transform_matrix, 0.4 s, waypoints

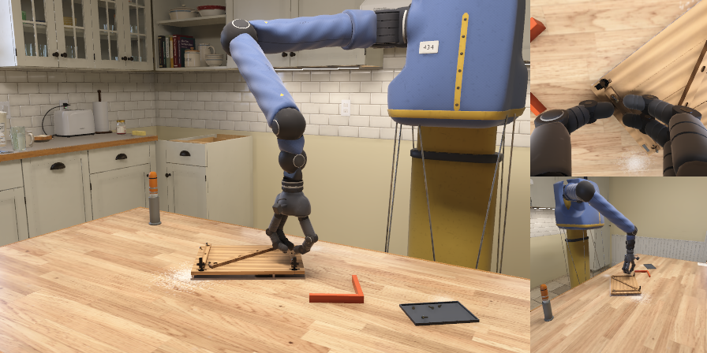R 712 -261 61, 0 0 -100, -13 -99 0, 12, tips 0 -18 159, 15 16 160, -15 17 160. Base. Camera 1840 363 523, -83 -52 -19, -53 85 0
matrix: 0.992 -0.128 -0.003 0.712 -0.128 -0.992 0.002 -0.261 -0.004 -0.001 -1.000 0.061; gripper: 0.012; thumb: 0.000 -0.018 0.159; index: 0.015 0.016 0.160; middle: -0.015 0.017 0.160
base: 0.000 0.000 0.000

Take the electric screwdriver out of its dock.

matrix: 0.992 -0.127 -0.006 0.690 -0.127 -0.992 0.002 -0.257 -0.006 -0.001 -1.000 0.072
